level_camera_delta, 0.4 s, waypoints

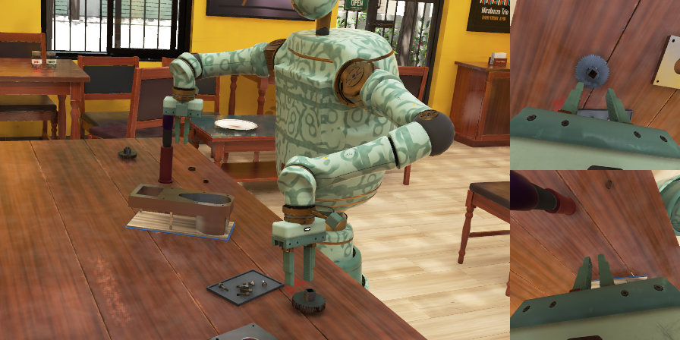R -178 491 1905, 0 100 0, 100 0 -2, 13. L 141 602 1262, 8 98 -16, -79 -3 -61, 42. Base. Camera 1423, 2 29 96, 100 -8 0

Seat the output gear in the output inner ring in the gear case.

R500500500500500500500 L523510484515460513500 B500500500
